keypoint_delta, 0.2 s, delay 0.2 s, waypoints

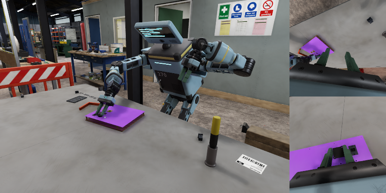R -291 468 1043, -37 67 -64, -86 0 50, 33. L 215 229 981, -41 91 -9, 23 0 -97, 49. Base. Camera 523, 0 32 95, 100 0 0

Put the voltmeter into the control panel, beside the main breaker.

R500504500472500516528500484 L501500500498500500499500500 B500500500
